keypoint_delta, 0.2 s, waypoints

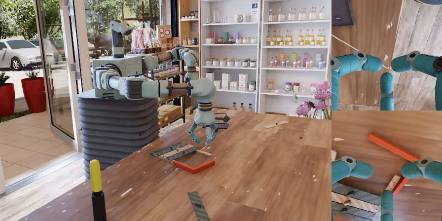R 152 483 1281, 0 100 0, -78 0 -63, 40, tips 0 -28 133, 24 14 133, -24 14 133. L 152 419 1974, 0 100 -1, -99 0 -14, 15, tips 0 15 132, 13 -8 133, -14 -8 133. Base. Camera 592, -1 25 97, 100 3 0

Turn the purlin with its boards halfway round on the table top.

R500500500497500497503500503t500500500i500500500m500499499 L499499500501501500501501500 B493546523
